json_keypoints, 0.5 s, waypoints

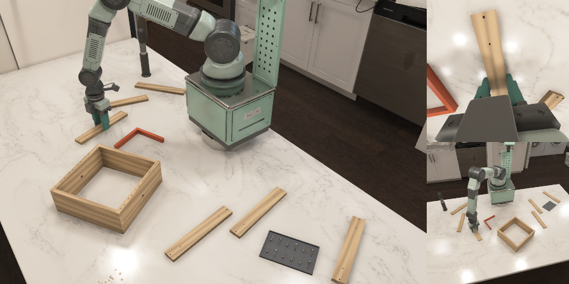R 359 -339 20, 0 0 -100, 30 -95 -1, 37. Camera 762 914 913, -48 -62 -62, -79 61 0
{"arm": {"points": [359.3, -339.4, 139.7, 350.3, -311.6, 19.8, 367.4, -366.2, 19.6]}}

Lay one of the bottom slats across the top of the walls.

{"arm": {"points": [459.2, -248.9, 231.1, 451.5, -242.3, 111.2, 466.3, -255.8, 111.1]}}
